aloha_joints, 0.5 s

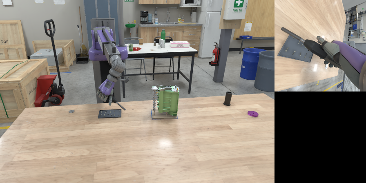R joints -13 81 186 -33 -78 33, 710 49 103, -41 -31 -86, 86 -43 -26, 0, tips 65 96 79, 21 47 91, 5 38 85, -11 35 81, -28 42 76. Torso joints 679. Base. Camera 1829 171 659, -91 7 -42, 8 100 -1
[-0.221, 1.410, 0.186, -0.577, -1.363, 0.577, 0.00, 0.065, 0.096, 0.079, 0.021, 0.047, 0.091, 0.005, 0.038, 0.085, -0.011, 0.035, 0.081, -0.028, 0.042, 0.076, 0.679, 0.000, 0.000, 0.000]

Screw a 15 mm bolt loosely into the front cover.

[-0.132, 1.394, 0.180, -0.361, -1.471, 0.746, 0.00, 0.064, 0.095, 0.080, 0.021, 0.044, 0.086, 0.005, 0.036, 0.080, -0.011, 0.034, 0.077, -0.028, 0.042, 0.075, 0.679, 0.000, 0.000, 0.000]
